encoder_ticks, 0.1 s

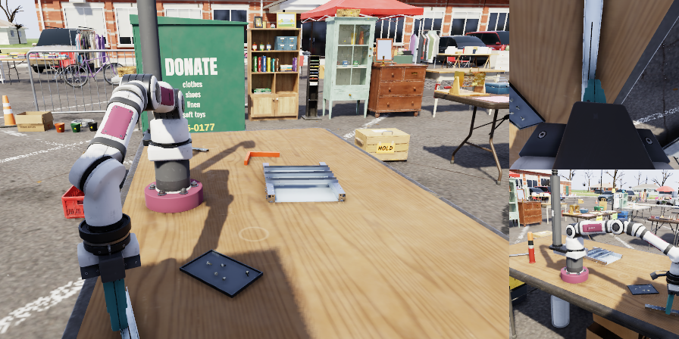R joints 98 71 41 -23 81 -45, -74 -559 41, 0 0 -100, -97 -25 0, 0. Camera 49 -1078 455, 17 93 -32, 98 -18 0
3159,2856,2510,1784,2968,1531,0

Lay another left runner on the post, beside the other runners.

3144,2764,2650,1806,2907,1545,0
